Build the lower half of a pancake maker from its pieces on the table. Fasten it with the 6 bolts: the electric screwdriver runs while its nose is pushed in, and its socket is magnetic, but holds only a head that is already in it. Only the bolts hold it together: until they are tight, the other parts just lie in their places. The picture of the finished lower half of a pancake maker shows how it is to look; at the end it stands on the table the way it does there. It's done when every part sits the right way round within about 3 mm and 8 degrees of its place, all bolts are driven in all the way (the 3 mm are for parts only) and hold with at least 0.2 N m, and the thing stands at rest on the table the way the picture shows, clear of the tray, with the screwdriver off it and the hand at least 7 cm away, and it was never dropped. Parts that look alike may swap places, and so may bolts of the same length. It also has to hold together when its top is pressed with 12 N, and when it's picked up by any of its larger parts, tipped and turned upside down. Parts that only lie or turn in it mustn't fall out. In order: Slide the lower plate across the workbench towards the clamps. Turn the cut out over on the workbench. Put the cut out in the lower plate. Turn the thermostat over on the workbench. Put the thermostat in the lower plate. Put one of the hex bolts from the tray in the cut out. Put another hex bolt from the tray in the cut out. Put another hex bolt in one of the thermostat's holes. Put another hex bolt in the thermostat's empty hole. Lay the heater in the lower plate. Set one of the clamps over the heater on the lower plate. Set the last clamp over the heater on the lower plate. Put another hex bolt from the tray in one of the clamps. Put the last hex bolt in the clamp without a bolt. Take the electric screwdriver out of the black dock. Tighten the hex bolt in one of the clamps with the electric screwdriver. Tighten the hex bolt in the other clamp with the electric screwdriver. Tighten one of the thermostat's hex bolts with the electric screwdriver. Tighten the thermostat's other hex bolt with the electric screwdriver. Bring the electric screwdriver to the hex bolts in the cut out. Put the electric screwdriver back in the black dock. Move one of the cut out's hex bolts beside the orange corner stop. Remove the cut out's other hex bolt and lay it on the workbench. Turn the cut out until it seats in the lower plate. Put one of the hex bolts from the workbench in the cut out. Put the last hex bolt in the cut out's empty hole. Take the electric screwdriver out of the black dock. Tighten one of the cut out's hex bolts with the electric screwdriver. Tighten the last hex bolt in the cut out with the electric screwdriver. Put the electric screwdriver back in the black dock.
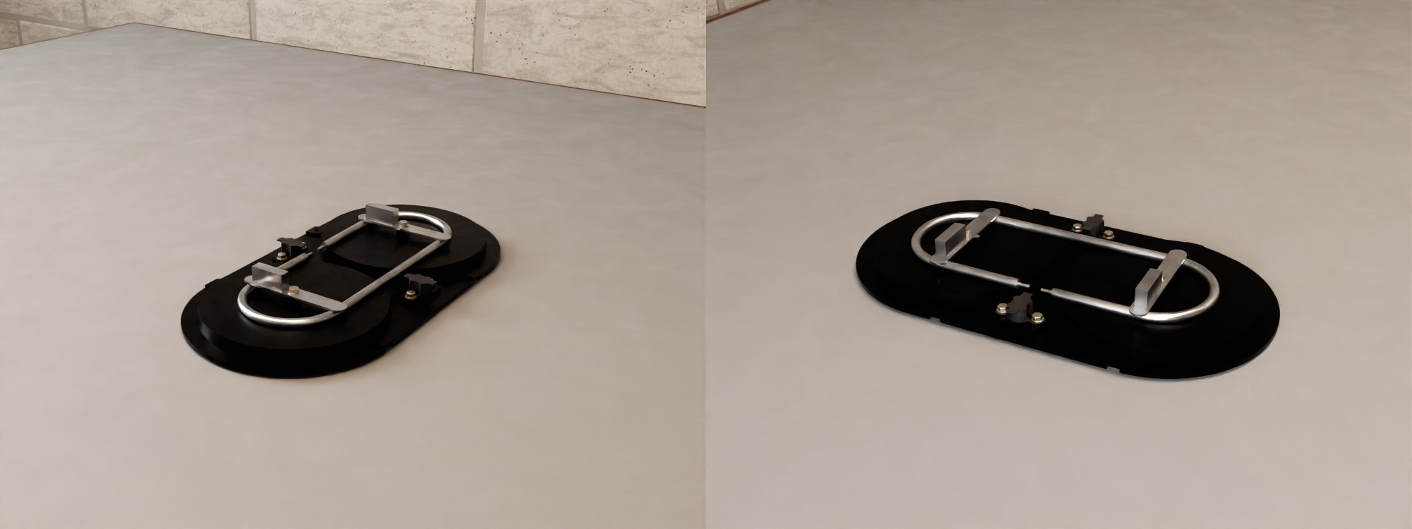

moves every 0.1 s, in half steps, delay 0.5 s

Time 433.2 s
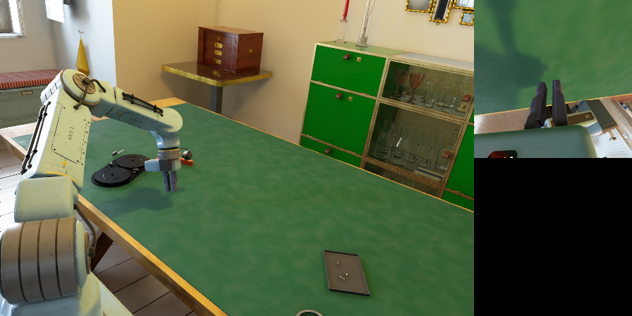C524 R463645501515595472595478476010e412562455

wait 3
R500500500500500500504
R504500498
R511500495502498500500
R521500488504494500500
R534500482506490501497
R549500475506486501500
R562500471508484501500
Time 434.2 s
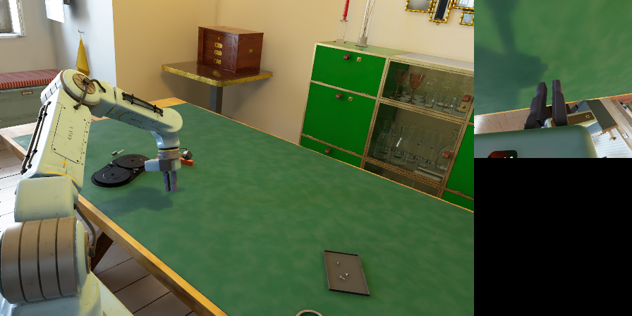C524 R463645501515595472595478476015e412562455

R574498464512480501500
R583498459512476503500
R586498455512476503500
R588500456513476506500
R588498456513476506500
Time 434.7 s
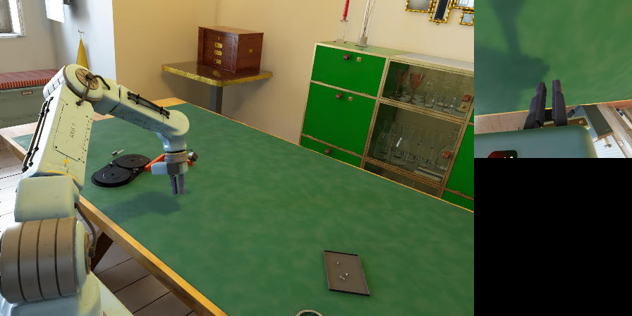C524 R470645497517596477596479482011e415558454

R588498456511476505500
R586500455511476505500
R588500456511476507500
R590500456511476507500
R585498459511476507500
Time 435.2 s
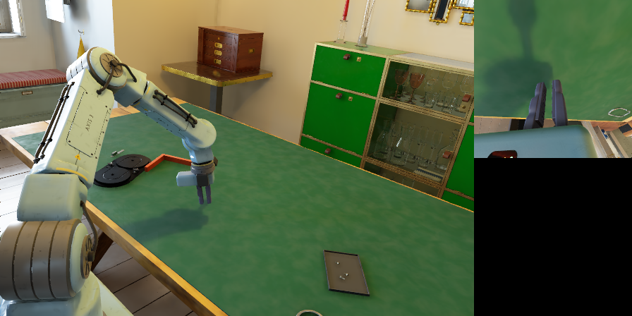C524 R493645486517598492599483501011e431547451

R585498457511474509500
R588500456509474509500
R588500456509476509500
R587500458509476509500
R590500456509474511500
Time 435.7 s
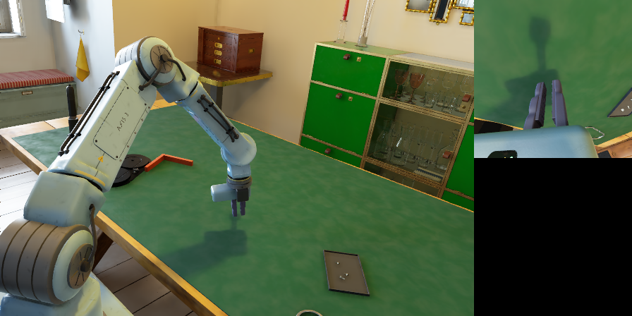C524 R520645473510599508596488525011e466537439

R588502456509474511500
R588500456509474511500
R585500457507476511500
R585500457507476511500
R585500457507474511500
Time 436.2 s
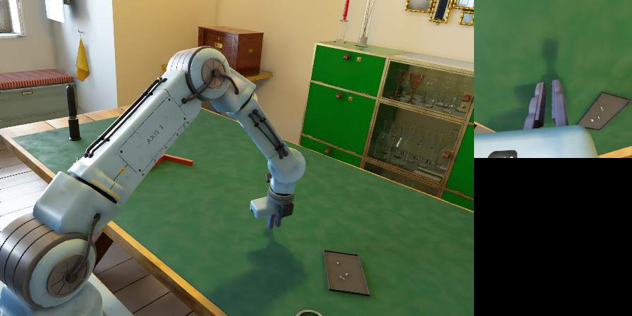C524 R542645462500599517589493544011e488539428

R577506460505476511500
R568512467505480509500
R547524479503488506500
R526536487502494504500
R510534497502496500500
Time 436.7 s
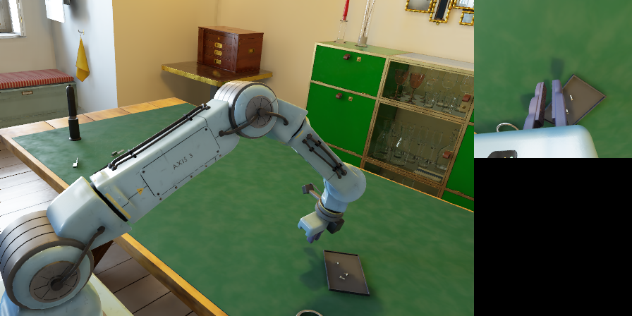C524 R568645449483596522575498566011e514554412

R504524498
R500512500500500500500
hold
hold
hold
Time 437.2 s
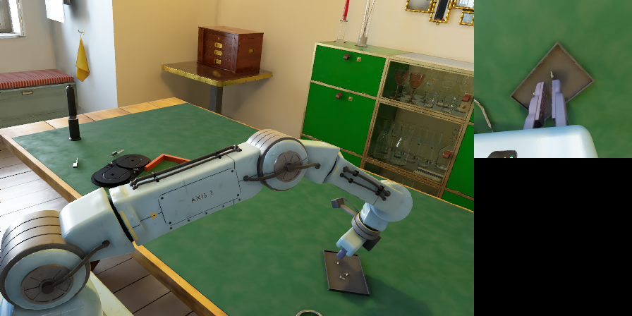C524 R582651443473594522565501576011e524572406

hold
hold
hold
hold
hold
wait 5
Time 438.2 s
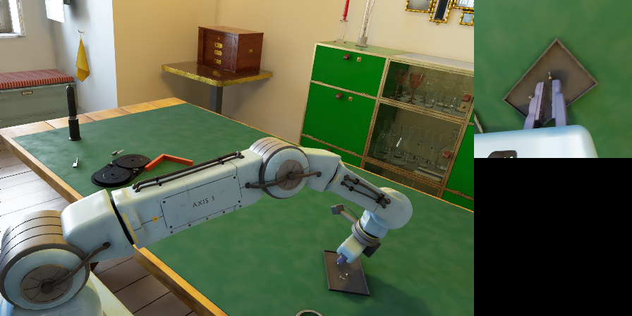C524 R582653442473594522565500576011e525573406

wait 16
R498502504
R493506507500502500500
R491508509500504500500
R491508509500504500500
R493506505
R498506502
R500506500
R500506500
R500506498
R500506498
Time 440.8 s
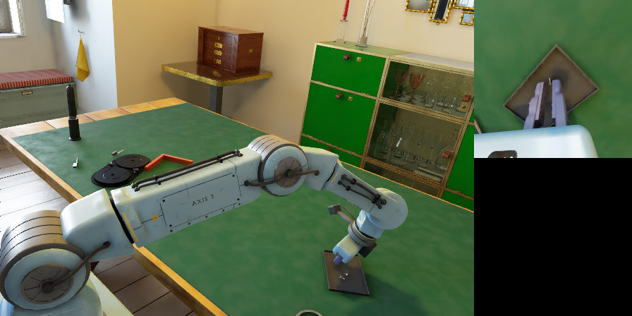C524 R580655444474594523566500575011e524572407

R500504500
hold
hold
hold
hold
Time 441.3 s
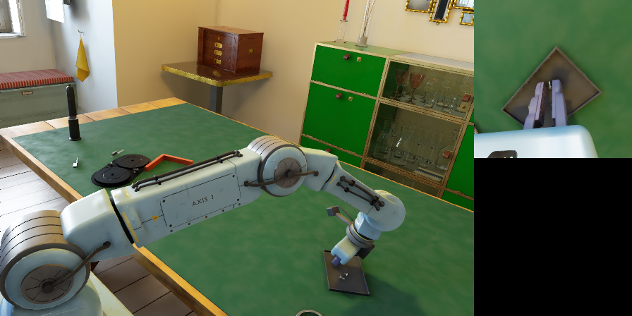C524 R580656444474594523566500575011e524573407

hold
R500502500
hold
hold
hold
hold
hold
hold
R500502500500500500489
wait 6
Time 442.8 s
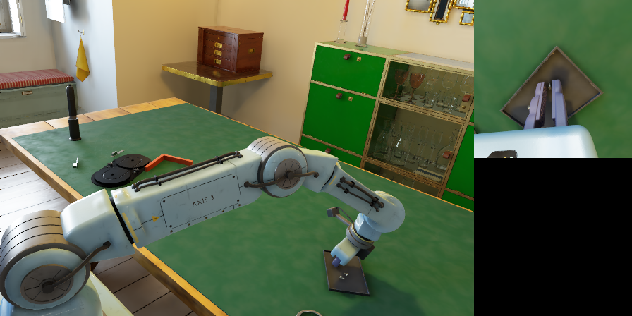C524 R580656444474594523566500575007e524573407

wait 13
R500498500
R500494500500502500500
R500494500500512500500
R500496500500522500500
R502498502500528500500
R502498500500532500500
R502500500500536500500
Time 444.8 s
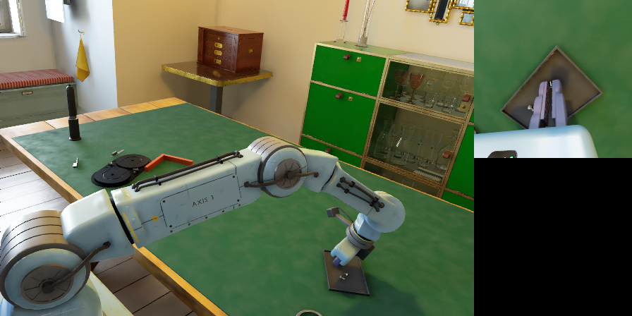C524 R580656444474594523567500575006e524573407

R502500500500536498500
R502500500500534500500
R502500498500534500500
R502498498500534500500
R500498500500534500500
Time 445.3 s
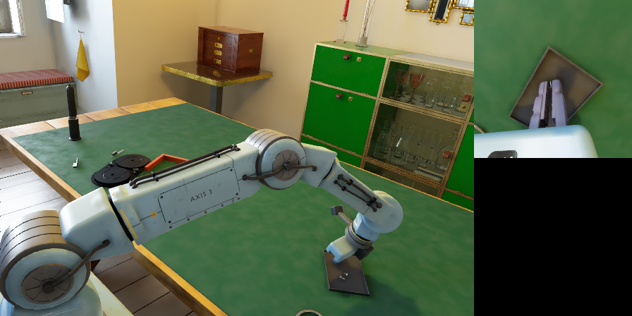C524 R580656444480594528583501556006e522567408

R502502500500526500500
R502504500500516500500
R500504498500508500500
R498504500
R500504500
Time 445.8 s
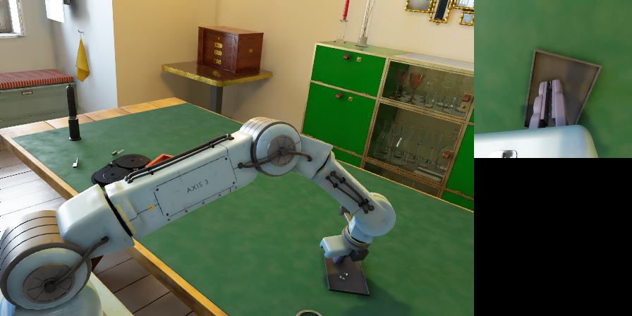C524 R580655444490594533596500529006e520563409

hold
hold
hold
hold
R500502500500500500514
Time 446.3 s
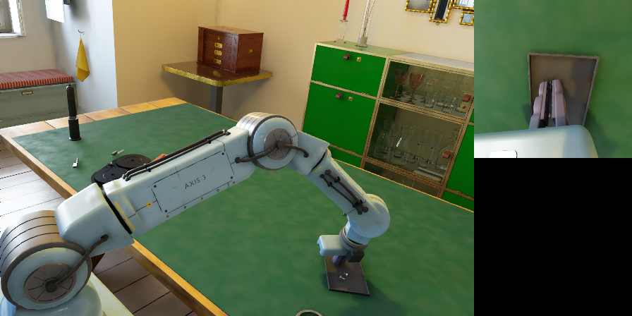C524 R581656444494594534599501515006e518562410

R500502500500502500506
hold
hold
hold
hold
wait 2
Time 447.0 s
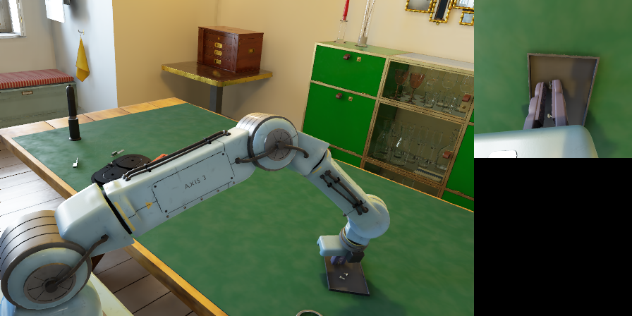C524 R581656444495594534599500514012e518562410

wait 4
R500500500
R500498500
R502492500
R502484500
R500482498506498501500
R500486496516498502500
R503490492524500503500
R501494490532500506500
R501498490536500506500
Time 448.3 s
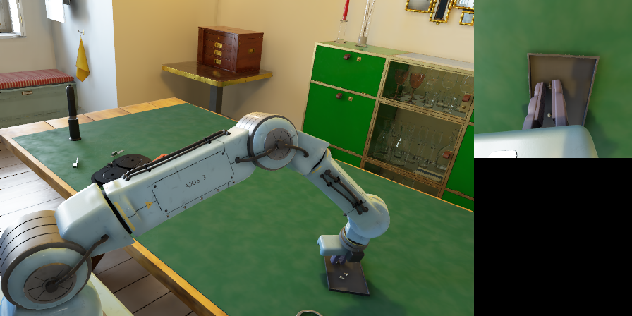C524 R581655444495594534599501514012e518561410

R501500488536500506500
R501498490536500504500
R503498490536500504500
R503500490534500506500
R501500490534498506500
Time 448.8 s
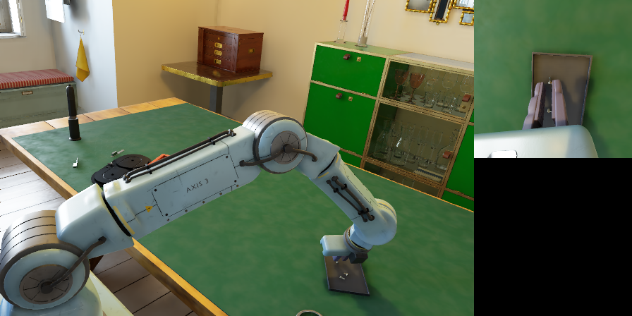C524 R581652443492587549599501515012e522559401

R501498490530500503500
R503498492520500502500
R500500496510500501500
R500500500504500500500
R500500500
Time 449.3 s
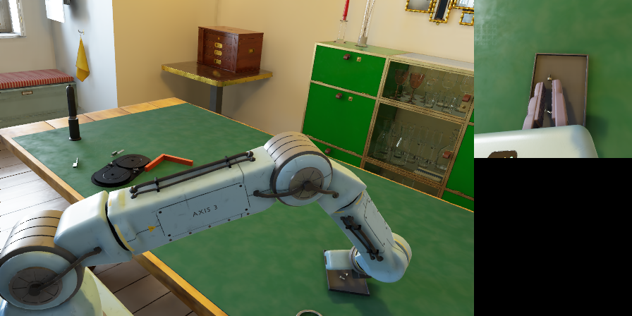C524 R582652440489565575599501515012e530564384

hold
hold
hold
hold
hold
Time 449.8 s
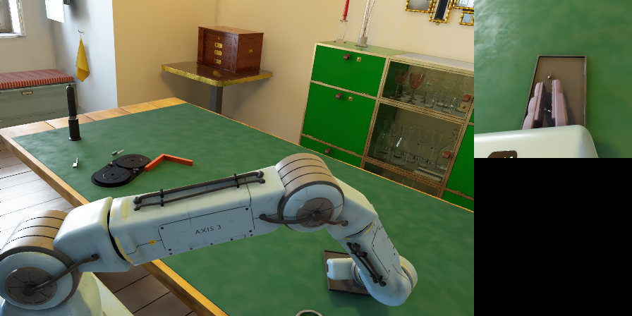C524 R582652439487552585599500515012e533569377

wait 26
R500502504
R497504510500502500500
R496506514
R496508514500502500500
R496508514
R496506514500504500500
R497506510
R497506508
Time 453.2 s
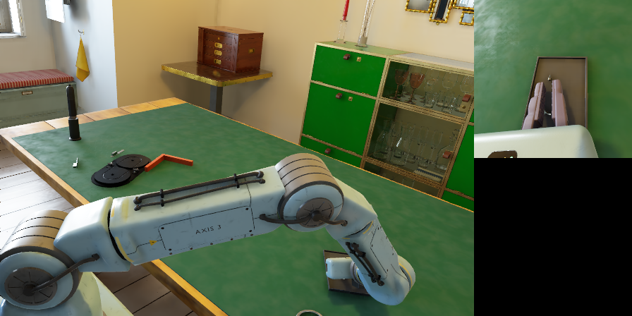C524 R582652440488552585599500514012e532569378

R499506506
R500506504
R500506502
R500504502
hold
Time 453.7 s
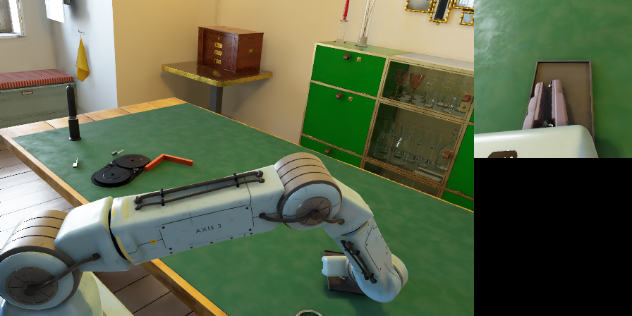C524 R581654443490552585599500512012e532570379

hold
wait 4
R500502500
hold
hold
hold
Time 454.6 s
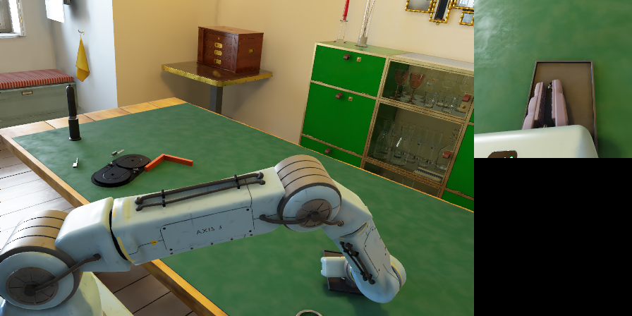C524 R581655444490552585599500512012e533571380

hold
hold
R500502500500500500488
hold
hold
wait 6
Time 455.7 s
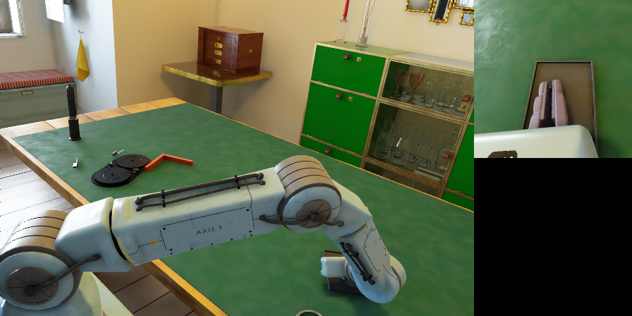C524 R581655444490552585599500512006e533571380

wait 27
R500500500496500500500
R500496500492500499500
R500488502484500498500
R500478500476500497500
R500472502470500497500
R500470500468500496500
R502470500468500496500
R500474500472500497500
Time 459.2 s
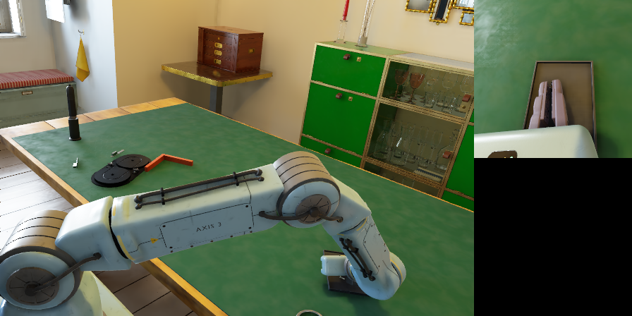C524 R581654444490557582599500512006e531568382

R500480502478500498500
R500486500486500498500
hold
R500500500498500500500
hold
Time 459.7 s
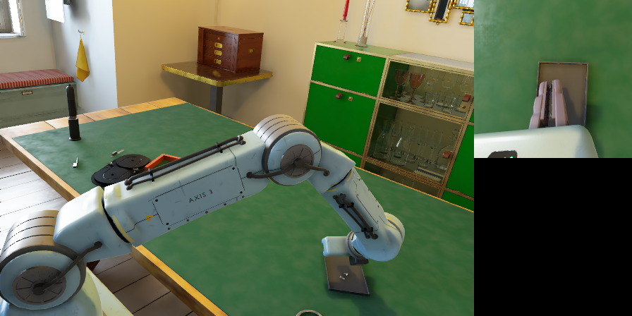C524 R581647444492576564599500512006e525558392

hold
hold
R500500500 B500502500
B500511500
B500525500
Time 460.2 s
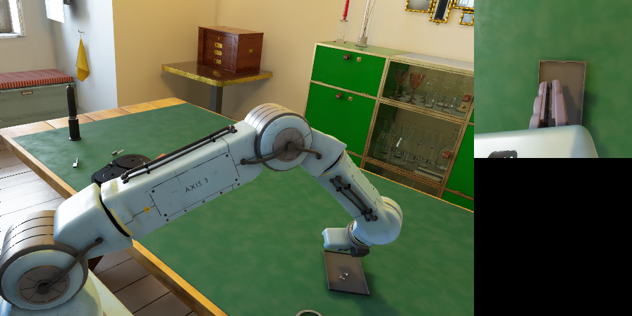C524 R581645444493582557599500512006e521554397

B499539500
B499546500
B500545500
B500534500
B500518500
hold
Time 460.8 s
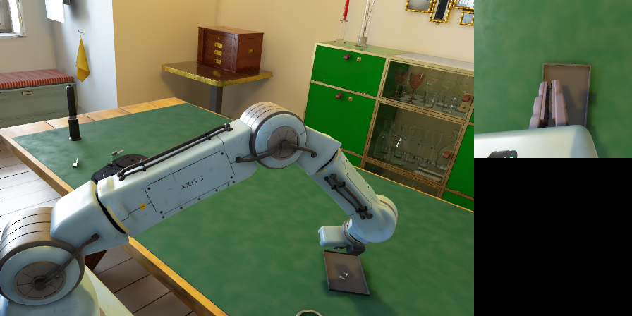C524 R577645447493582557599500512006e518554401

hold
hold
hold
hold
hold
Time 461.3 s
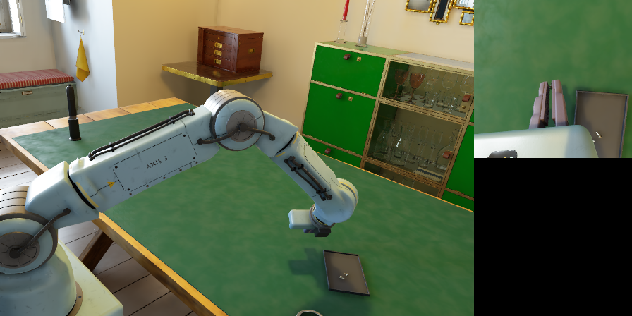C524 R562645461493582557599500512006e503554414

hold
hold
hold
hold
hold
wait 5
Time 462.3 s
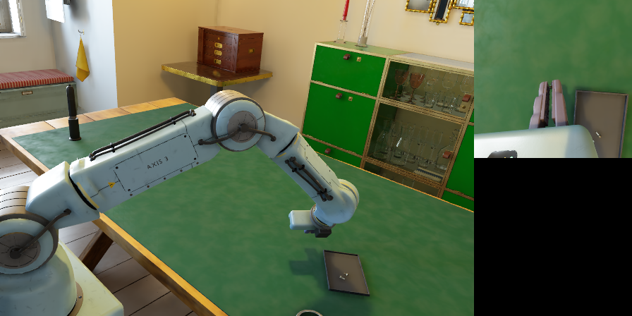C524 R562645461493582557599500512006e503554414

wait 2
R496500502500498500500
R491500505498496500500
R481500512496490500500
R470500519496484502500
R457500525494478501500
R446502530492474499500
R433500537490468499500
R429500538488466499500
R429500540488466499500
R427500542490464499500
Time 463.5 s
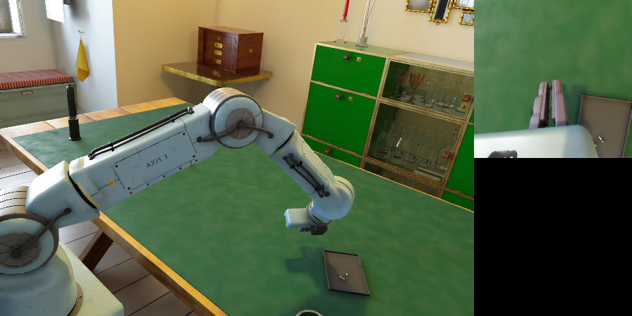C524 R558645463488583555598501519006e502553416

R427500542490464497500
R429500540490466497500
R427500540488464497500
R431500541491464495500
R429500540491466495500
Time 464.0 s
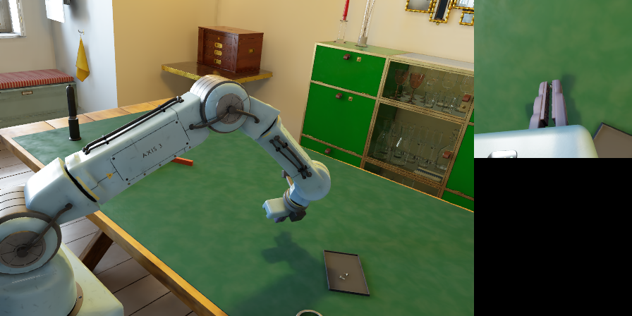C524 R538645474474588540586503550006e493549428

R425500540491466493500
R427500540491466493500
R429498540491464493500
R427498542493464493500
R427500542493466491500
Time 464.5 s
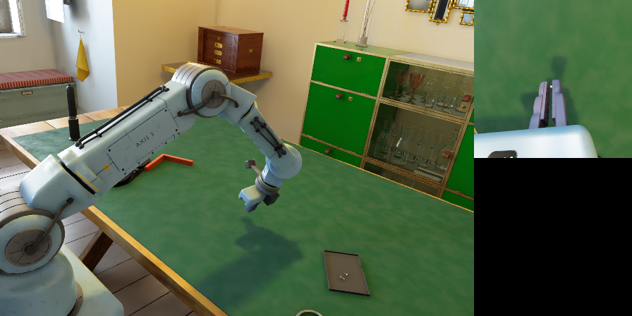C524 R521645484467592523567505574006e485547437

R427500540493466491500
R425500540495464491500
R425500540495464491500
R425500540495466489500
R425500542495466489500
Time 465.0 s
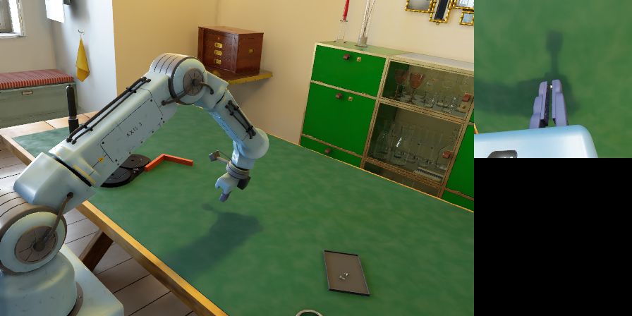C524 R500645495469595504539509592006e471545448

R427498542497466490500
R429500542497466490500
R425500542497464488500
R427500542499464488500
R425500542501464490500
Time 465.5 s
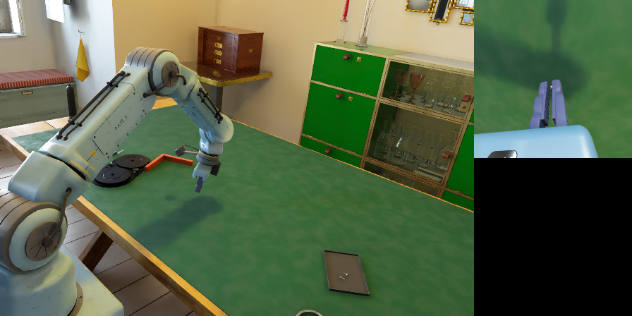C524 R477645507480597489505512599006e452545459

R425500542501466490500
R425500542501466488500
R425500542501466488500
R425500542503466488500
R425500542503464488500
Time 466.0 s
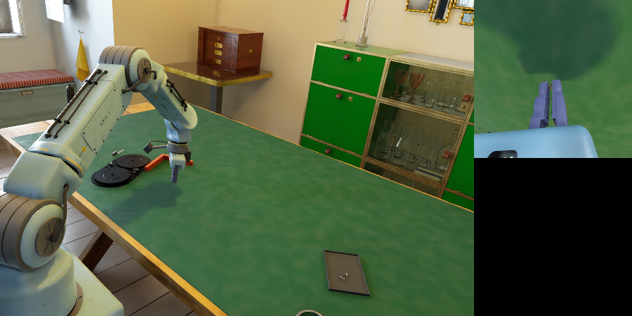C524 R457645519496598483472515595006e436547466

R425500542505464491500
R427500542505466491500
R427500542505466491500
R423500544507466491500
R423500542507466491500
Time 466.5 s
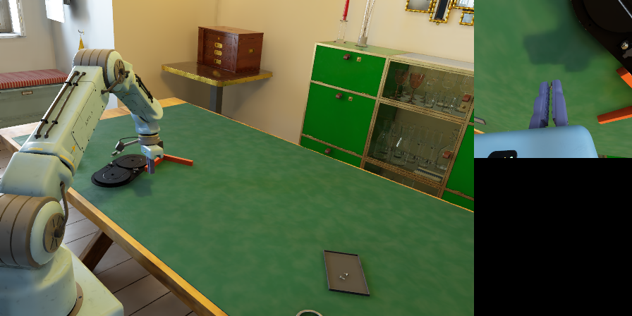C524 R438645529510598485448518583006e422550469

R423500542507464491500
R425500542509466493500
R431506539509470493500
R442514534509474495500
R459526524506480497500
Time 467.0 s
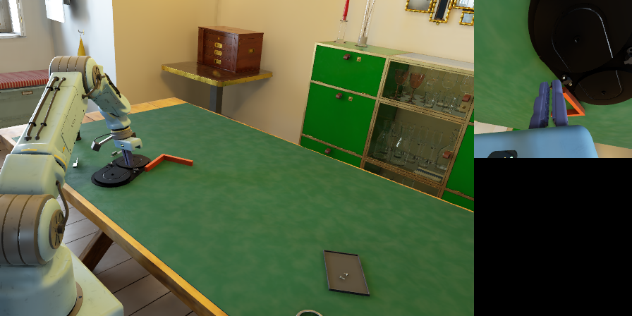C524 R417645541522597496424520562006e407556471

R481532512504488498500
R489532505
R496524502
R500514500
hold
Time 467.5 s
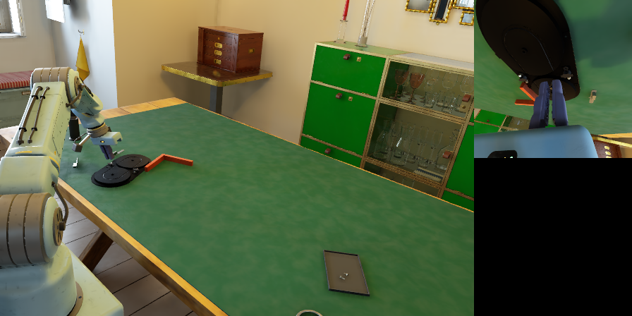C524 R397647552528595512410522537006e394566473

R500502500
hold
hold
hold
hold
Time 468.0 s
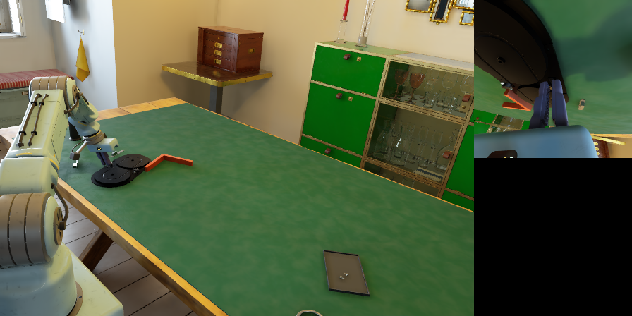C524 R395653553528595514409522534006e393569474

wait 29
R502502500
R502504500
R502506500
hold
R500504500
hold
hold
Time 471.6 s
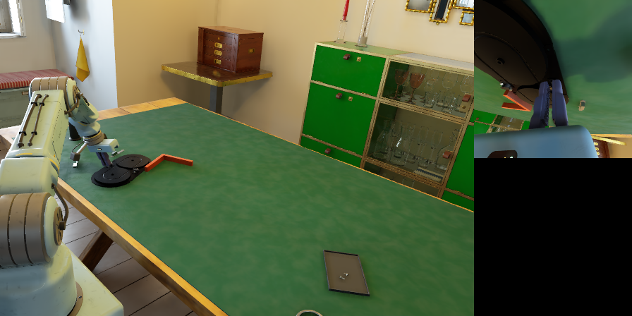C524 R395654553528595514409522534006e393569474

hold
hold
hold
hold
hold
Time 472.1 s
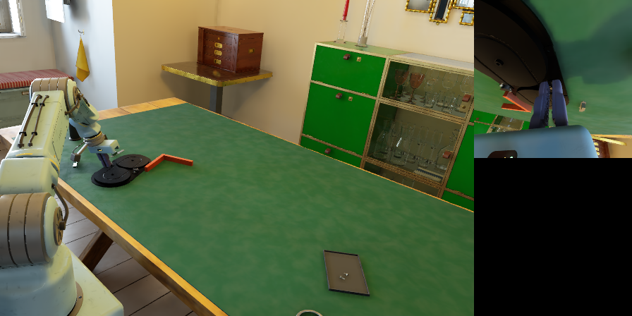C524 R395654553529595514409522534006e393570474

hold
hold
hold
hold
hold
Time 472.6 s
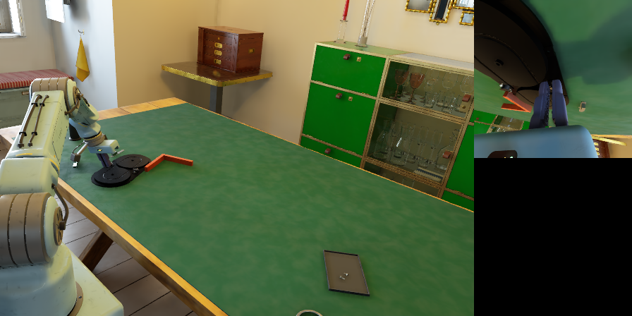C524 R395654553529595514409523534006e393570474

hold
hold
R500500498
R500502498
hold
